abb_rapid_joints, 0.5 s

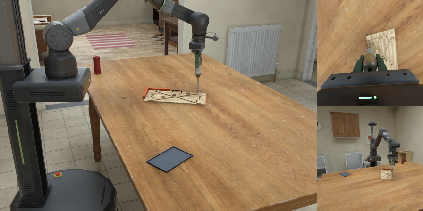R joints -21 64 50 1 66 41, 713 181 931, 1 1 -100, -35 -94 -2, 34. Torso joints 537. Base. Camera 452 -1508 1420, 3 92 -39, 100 -3 0
MoveAbsJ [-20.8,64.2,50.2,0.6,65.6,40.9], vmax, fine, tool0;
g_MoveTo 34.1;
Set_torso [537.4];
Set_base [0.0,0.0,0.0];

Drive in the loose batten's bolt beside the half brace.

MoveAbsJ [-20.7,61.9,55.6,0.5,59.4,40.9], vmax, fine, tool0;
g_MoveTo 1.4;
Set_base [-0.1,-0.1,0.0];
